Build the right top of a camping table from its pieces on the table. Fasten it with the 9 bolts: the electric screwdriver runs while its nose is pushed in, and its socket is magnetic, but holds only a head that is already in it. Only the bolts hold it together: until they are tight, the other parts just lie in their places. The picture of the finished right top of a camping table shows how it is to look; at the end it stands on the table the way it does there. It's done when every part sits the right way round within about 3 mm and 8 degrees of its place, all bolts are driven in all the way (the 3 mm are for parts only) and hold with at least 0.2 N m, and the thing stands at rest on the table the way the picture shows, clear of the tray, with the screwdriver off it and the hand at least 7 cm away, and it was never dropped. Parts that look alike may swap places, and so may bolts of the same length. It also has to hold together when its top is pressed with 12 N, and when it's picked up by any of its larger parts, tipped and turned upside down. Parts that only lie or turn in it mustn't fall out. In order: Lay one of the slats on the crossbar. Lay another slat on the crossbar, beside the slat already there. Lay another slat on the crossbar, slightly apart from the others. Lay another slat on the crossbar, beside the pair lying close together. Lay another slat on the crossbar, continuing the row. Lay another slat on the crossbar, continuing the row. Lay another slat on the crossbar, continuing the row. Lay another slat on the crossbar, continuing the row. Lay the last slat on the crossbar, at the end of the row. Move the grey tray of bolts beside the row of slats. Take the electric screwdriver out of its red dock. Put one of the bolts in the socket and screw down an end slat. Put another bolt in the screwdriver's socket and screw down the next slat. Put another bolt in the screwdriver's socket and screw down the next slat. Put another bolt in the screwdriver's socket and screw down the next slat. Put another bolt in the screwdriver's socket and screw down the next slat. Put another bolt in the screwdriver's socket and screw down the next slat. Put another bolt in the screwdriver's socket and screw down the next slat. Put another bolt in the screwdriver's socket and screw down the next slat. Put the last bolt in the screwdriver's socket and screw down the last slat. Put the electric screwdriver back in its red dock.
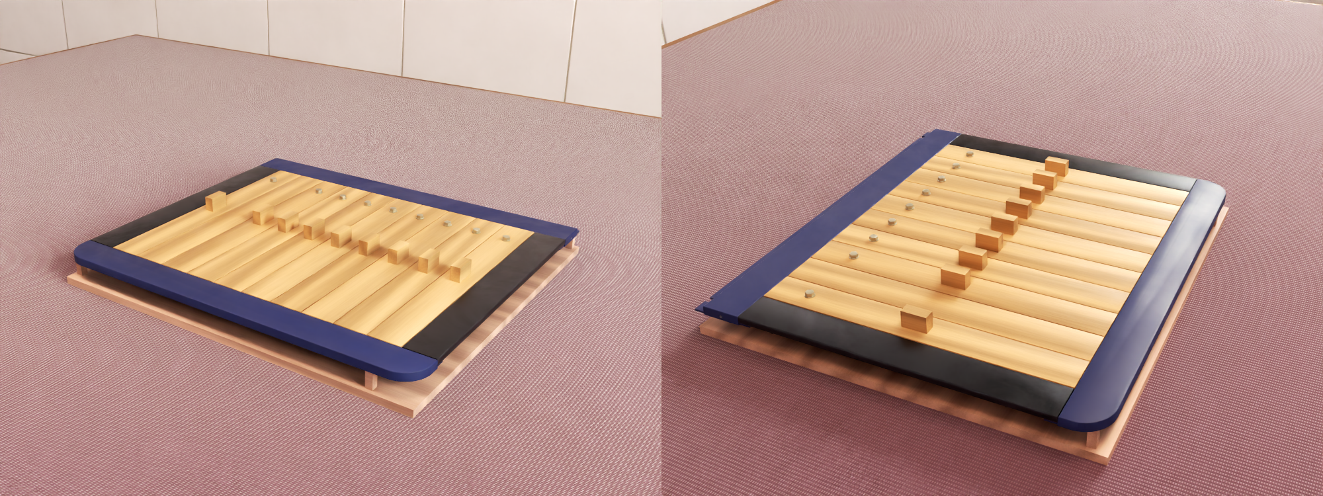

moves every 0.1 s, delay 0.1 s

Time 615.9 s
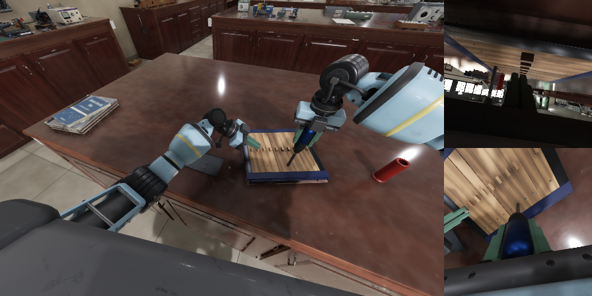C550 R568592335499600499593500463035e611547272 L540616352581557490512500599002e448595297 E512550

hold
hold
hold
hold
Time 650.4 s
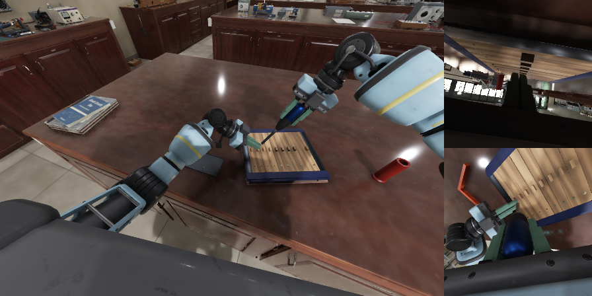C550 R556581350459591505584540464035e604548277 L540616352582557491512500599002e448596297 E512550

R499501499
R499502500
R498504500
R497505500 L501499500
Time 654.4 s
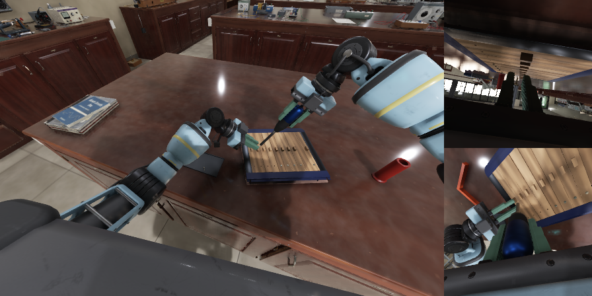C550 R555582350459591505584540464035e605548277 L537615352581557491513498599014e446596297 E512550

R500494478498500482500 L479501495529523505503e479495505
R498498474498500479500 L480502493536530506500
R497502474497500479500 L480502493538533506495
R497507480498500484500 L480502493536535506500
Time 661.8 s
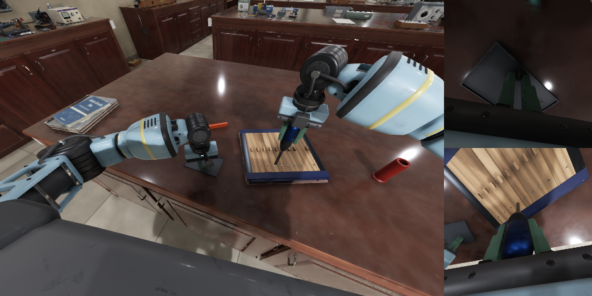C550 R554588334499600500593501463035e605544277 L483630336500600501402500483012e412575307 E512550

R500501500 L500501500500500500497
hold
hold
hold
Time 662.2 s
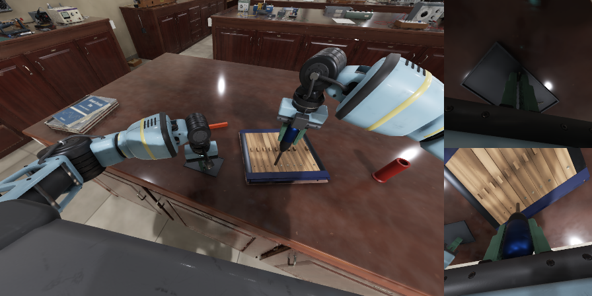C550 R554588334499600500593501463035e605545277 L483630336500600501402500483006e412575307 E512550

hold
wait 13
L500499500
R501500500 L500496501
L501494504
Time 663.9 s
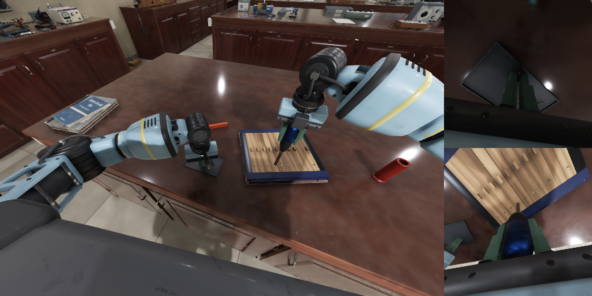C550 R554588334499600500593501463035e605545277 L483630336500600500402500483006e412575307 E512550

L503494507
R500500500 L503499508
R500501500 L502504508
R500502500 L501506505
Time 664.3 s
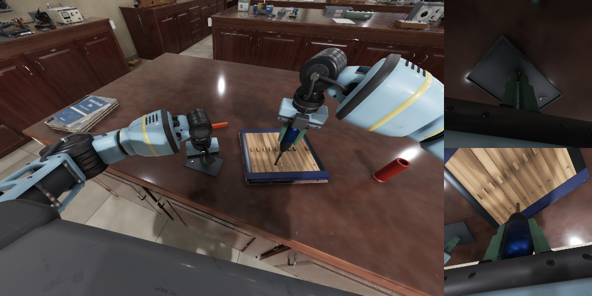C550 R554589334499600500593501463035e605545277 L484629339500600500402500483006e413574308 E512550

R500502500 L501505501
R500502500 L500503499
R500503500 L500501499500500500505
R500504501
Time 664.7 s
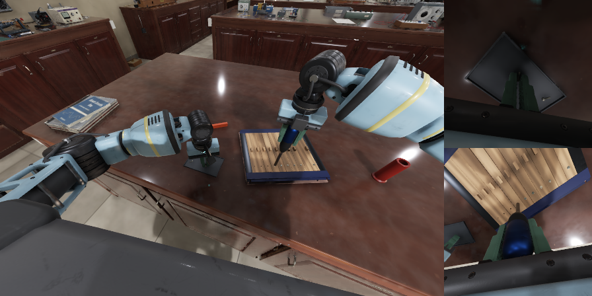C550 R554590334499600500593501463035e605545277 L485630340500600501402500483006e414574308 E512550

hold
R500504500
hold
R500504499 L500500501
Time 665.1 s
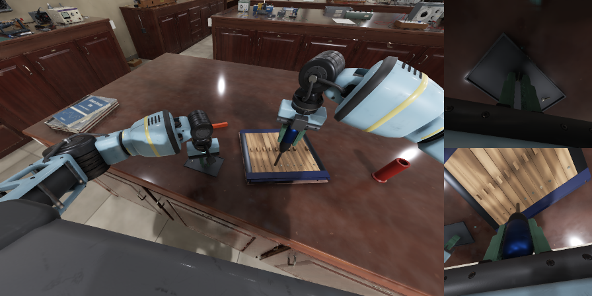C550 R554590334499600500593501463035e605545277 L485630340500600500402500483011e415574308 E512550

L500498500
L500492497
R501504500 L501488493
L502489491
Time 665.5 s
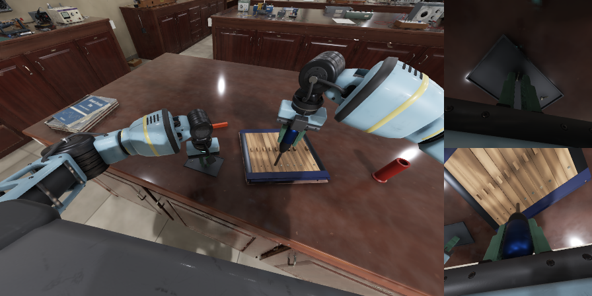C550 R554590334499600500593501463035e605546277 L485628339500600500402500483011e414574308 E512550

R501504501 L502492491
R500504501 L501496494
hold
R500505500 L500500500
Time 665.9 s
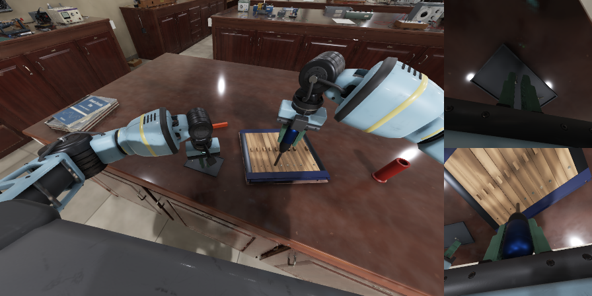C550 R555590334499600499593501463035e605546277 L485625335500600501402500483011e413573308 E512550

hold
hold
R500504500
hold
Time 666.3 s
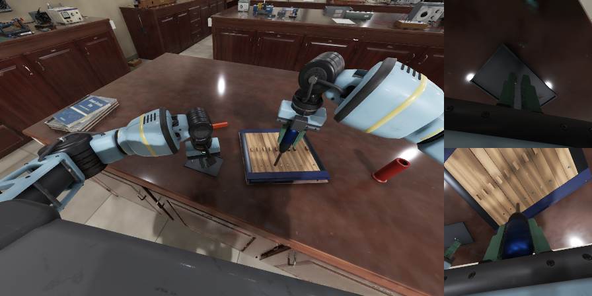C550 R555590334499600499593501463035e605546277 L485625335500600500402500483011e413573308 E512550

R500505500
hold
hold
hold
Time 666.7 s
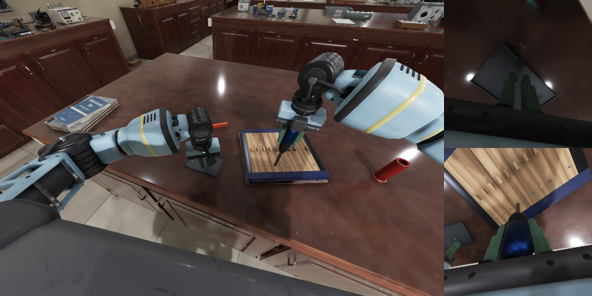C550 R554591334499600500593501463035e605546277 L485625335500600500402500483011e413573308 E512550

hold
R500505500
hold
hold
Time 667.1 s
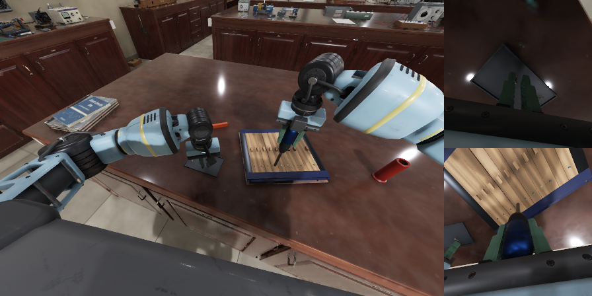C550 R554591334499600500593501463035e605546277 L485625335500600500402500483011e413573308 E512550

hold
R500505500
hold
hold
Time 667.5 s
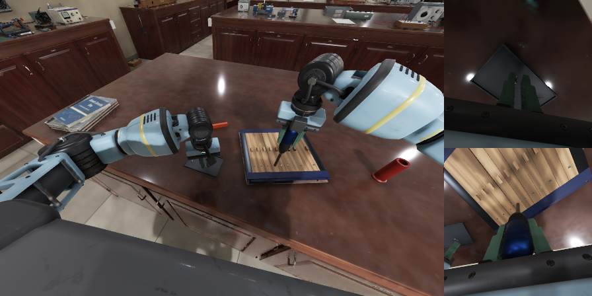C550 R554591334499600500593501463035e605546277 L485625335500600500402500483011e413573308 E512550

hold
R500505500
hold
hold
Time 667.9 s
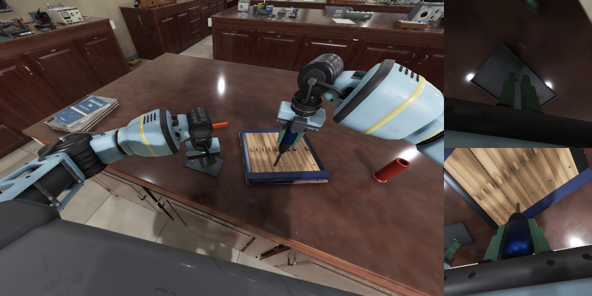C550 R554591334499600500593500463035e605546277 L485625335500600500402500483011e413573308 E512550

hold
hold
R500505500
hold
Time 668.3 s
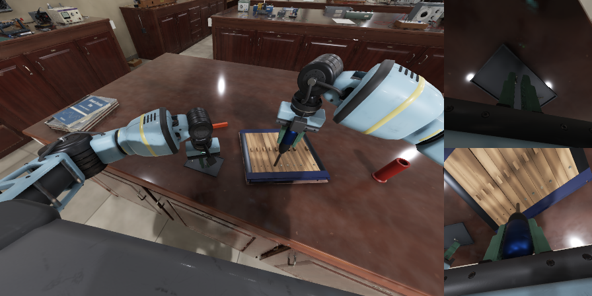C550 R554591334499600500593500463035e605546277 L485625335500600500402500483011e413573308 E512550

hold
hold
hold
hold
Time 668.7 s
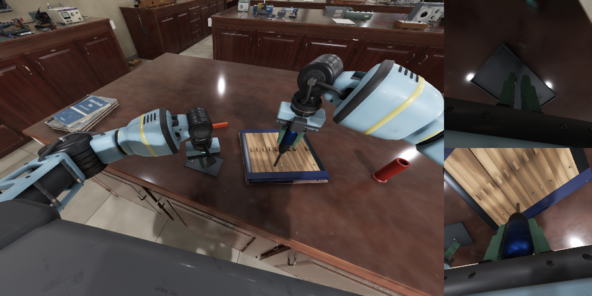C550 R554591334499600500593500463035e605546277 L485625335500600500402500483011e413573308 E512550

hold
hold
hold
hold
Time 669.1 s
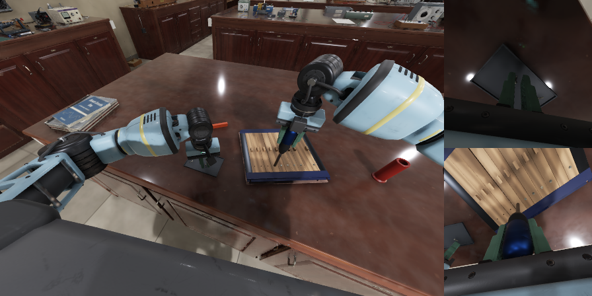C550 R554591334499600500593500463035e605546277 L485625335500600500402500483011e413573308 E512550

hold
hold
hold
hold
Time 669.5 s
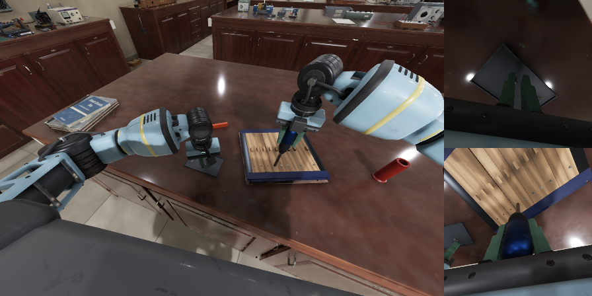C550 R554591334499600500593500463035e605546277 L485625335500600500402500483011e413573308 E512550

hold
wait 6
L500501500500500500503
R500504500 L501503501
R500503500 L501505502500500500496
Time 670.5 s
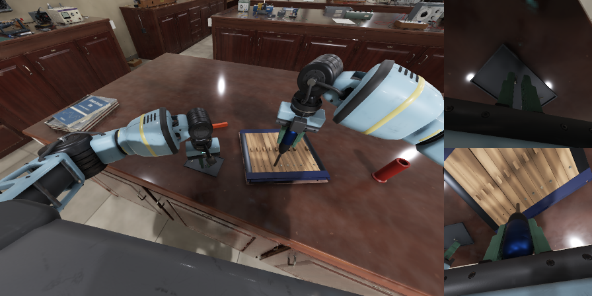C550 R554591334499600500593500463035e605546277 L485625335500600501402500483014e413573308 E512550

R500501500 L501508502
R500500500500499500500 L500511503e500501500
R500499500500498500500 L500511503
R500498500500497500500 L500507502
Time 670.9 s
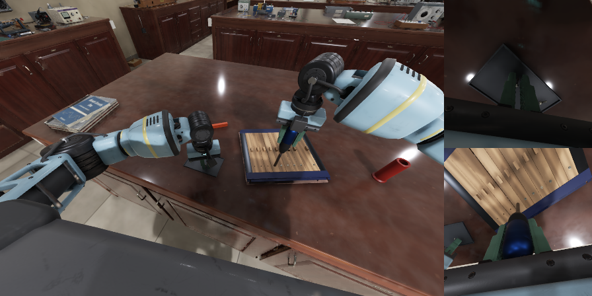C550 R554591334499600500593500464035e605546277 L485629336500600500402500483009e414574308 E512550

R500497500500497500500 L500504500
R500496500500498500500
R500495500500499500500
R500495500
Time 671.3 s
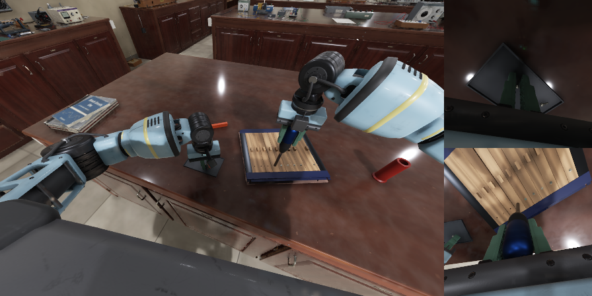C550 R554590334499600500594501467035e605546277 L486630336500600501402500483009e414574307 E512550

R500497500
hold
L499502500500500500497
hold
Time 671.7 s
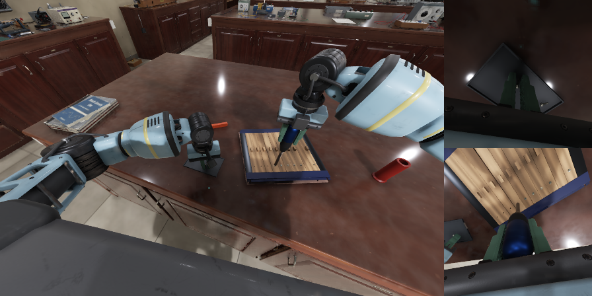C550 R554589334499600500594500467035e605545277 L486630336500600501402500483009e414574307 E512550

L500502499500500500497
hold
hold
L500502500500500500505
hold
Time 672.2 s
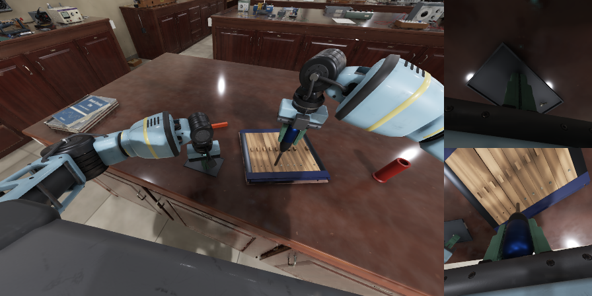C550 R554589334499600500594500467035e605545277 L485630337500600501402500483002e414574307 E512550

hold
hold
hold
hold
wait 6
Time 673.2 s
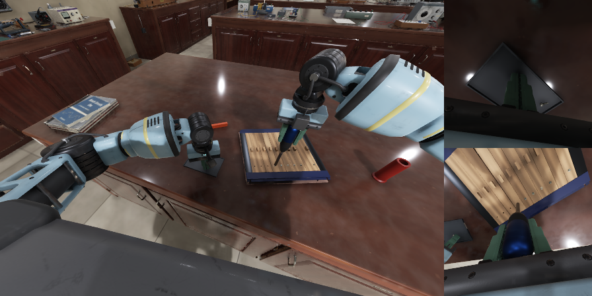C550 R554589334499600500594500467035e605545277 L485630337500600501402500483002e414574307 E512550

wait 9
R500498500 L500501499
R500494500500501500500 L500498499
R500490500500502500500 L500493500
R500487500500503500500 L500483500
R499488500500503500500 L501477500499497499500
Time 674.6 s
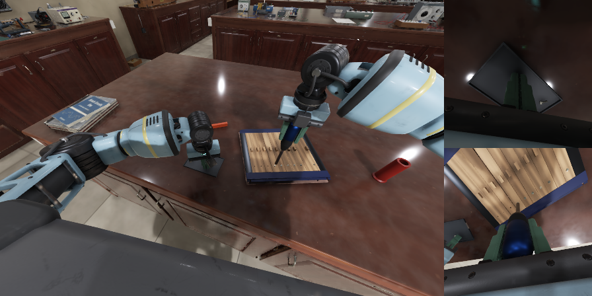C550 R555586334499600499594500465035e605544277 L485628336500600501402500483002e414574307 E512550

R499493500 L505476502499487497500
L511480503498476495500
L517488504496464493500
L520495506495454491500
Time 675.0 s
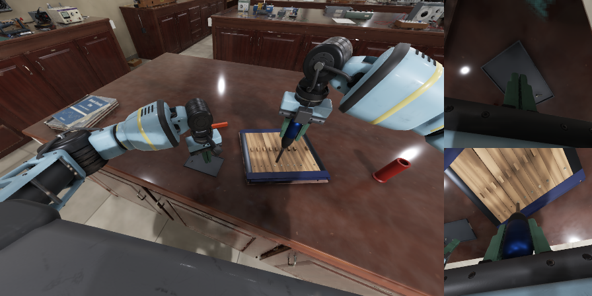C550 R554584334499600499593500463035e604543277 L489619337506600499410505458002e414571309 E512550

L522499507493450491500
L522499507491449490500e508510497
L521499506489451491500
L521499506487453491500
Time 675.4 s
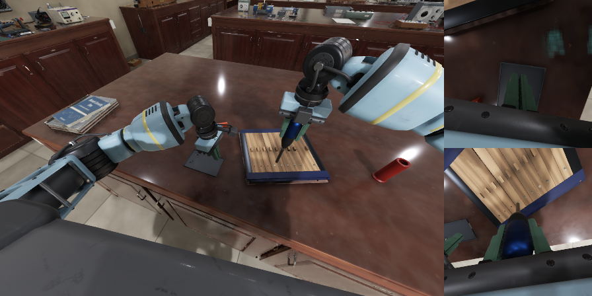C550 R554584334499600500593500463035e604543277 L498618340522598497464505407002e418576308 E512550

L521499506485453491500
L522499507483452491500
L522498507481453492500
L521498506479453492500
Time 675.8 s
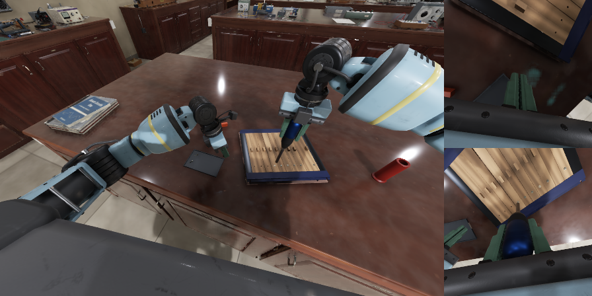C550 R554584334499600499593500463035e604543277 L508618343537593495532482407002e423582306 E512550

L521498506477454492500
L521499507475455492500e512510496
L521498506474457493500
L520498506474460493500
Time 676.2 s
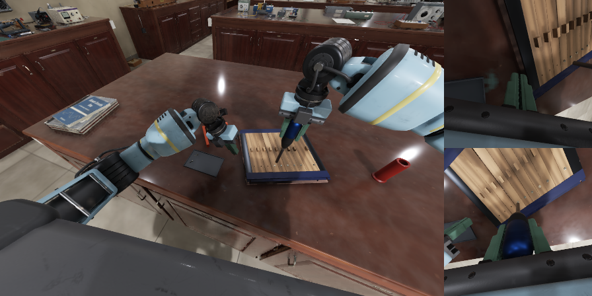C550 R554584334499600499593500463035e604543277 L517617346551586493577450460002e429587304 E512550

L520498506472461493500
L519498505471463493500
L519498505470465494500
L519498506470467494500
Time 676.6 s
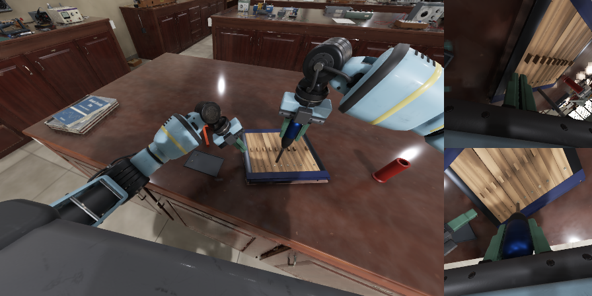C550 R554584334499600500593500463035e604543277 L526616348564576491575441530002e435591301 E512550

L518497505471469495500
L517498505471472495500
L516498505471473495500
L515499505472475495500
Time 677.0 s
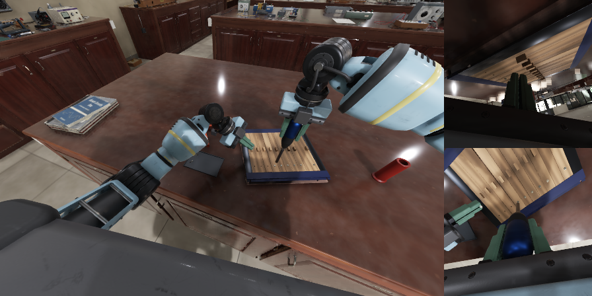C550 R554584334499600500593500463035e604543277 L533615350574567490545462581002e443594299 E512550

L514500505473478496500
L513501504476481496500
L509502502484487497500
L504504501492494499500e501500499
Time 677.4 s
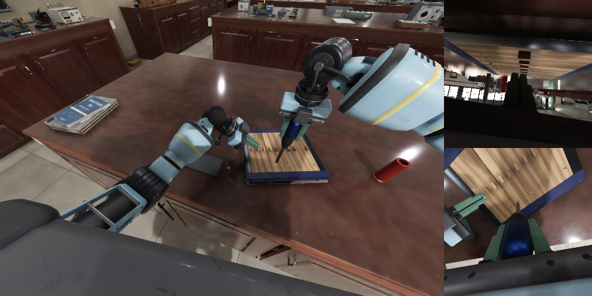C550 R554584334499600499593500463035e604543277 L539615352581558490515496599002e449595297 E512550

L501503501497498500500
hold
hold
hold
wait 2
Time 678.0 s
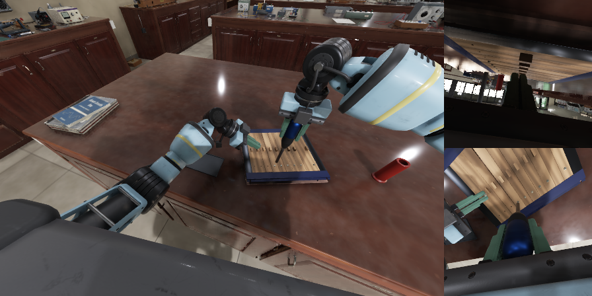C550 R554584334499600499593500463035e604543277 L540616352581557490512500599002e449595297 E512550

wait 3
R501497502501500502500
R502494508501500505500
R504490517501500511500
R506485527502500518500
R508483531503500522500
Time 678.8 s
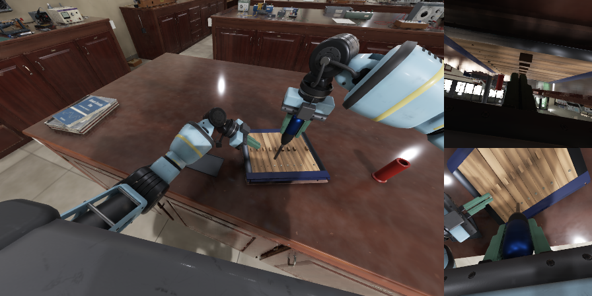C550 R555582338491600501593509463035e605543277 L540616353581557490512500599002e449595297 E512550

R507486529503500520500
R504493522502501515500
R500502515501501510500
R498507508501500505500
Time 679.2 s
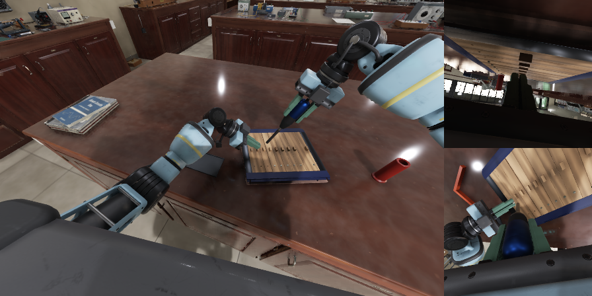C550 R558577350463593504586536464035e604545277 L540616352581558490512500599002e449595297 E512550

R497507503
R498504500
hold
R500500500500500501500
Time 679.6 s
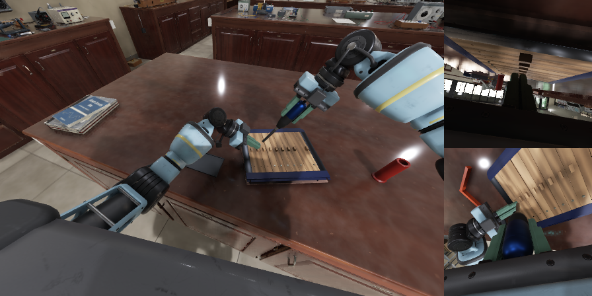C550 R557580352459591505584540464035e603547278 L540616352581557490512500599002e449595297 E512550

hold
hold
hold
hold
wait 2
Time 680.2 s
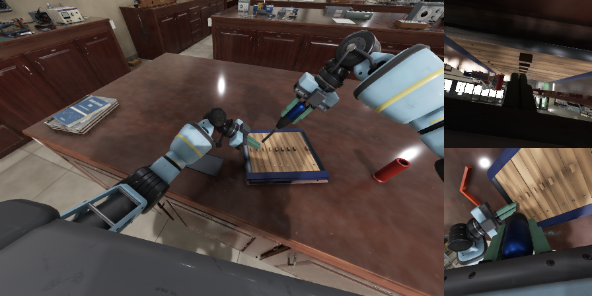C550 R557580352458591505584541464035e603548278 L540616352581557490512500599002e449595297 E512550

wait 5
R499500498
R497501496
R497502496
R497502496
R497502498 L500499500
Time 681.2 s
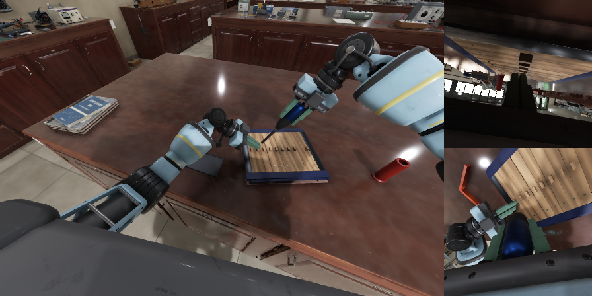C550 R556581351458591505584541464035e604548277 L540616352581557490512500599002e449595297 E512550

R498502499
R498502500
R498502500
R498503500
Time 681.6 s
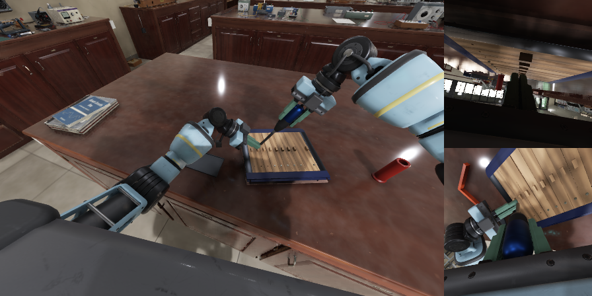C550 R555582351458591505584541464035e604549277 L540616353581558490512500599002e449595297 E512550

R498505500
R497506500
R497506500
hold
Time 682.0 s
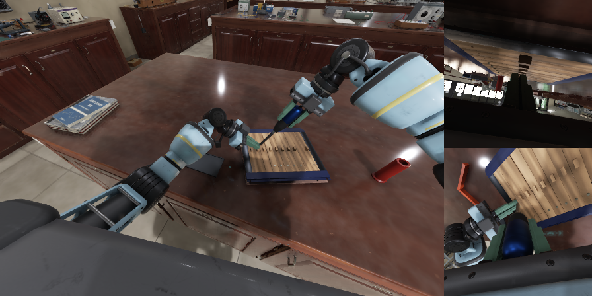C550 R555583351458591505584541464035e604550277 L539617353581558490512500599002e449595297 E512550

R498504499
hold
hold
R499502500
